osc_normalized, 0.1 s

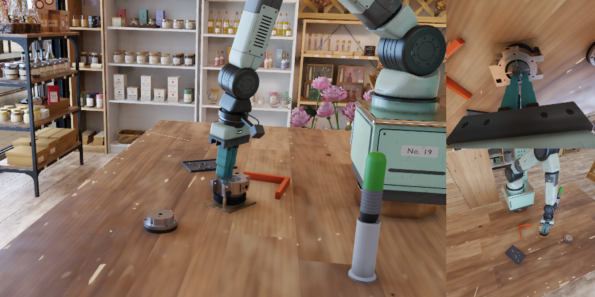R 423 70 81, 12 -8 -99, 56 83 0, 10. Camera 312 1167 430, 10 -96 -26, -99 -11 3

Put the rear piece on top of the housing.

[0.000, 0.000, 0.028, 0.000, 0.000, 0.000, 0.73]
